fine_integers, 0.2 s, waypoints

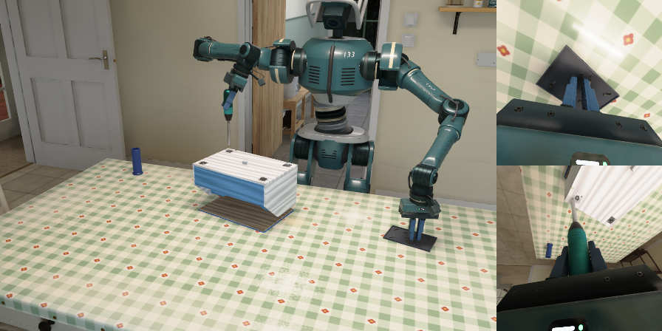R 357 -345 362, 21 -38 -90, 87 49 0, 34. L 506 358 25, 0 -1 -100, 25 -97 1, 11. Base. Camera 1869 270 757, -88 -31 -36, -33 94 0
35730,-34522,36184,13822,23623,-3139,3359,50573,35831,2537,31109,3950,34,1110,0,0,0

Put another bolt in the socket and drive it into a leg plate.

35701,-34685,35614,13823,23621,-3138,101,50566,35848,2632,31106,3949,39,1109,-7,-39,0
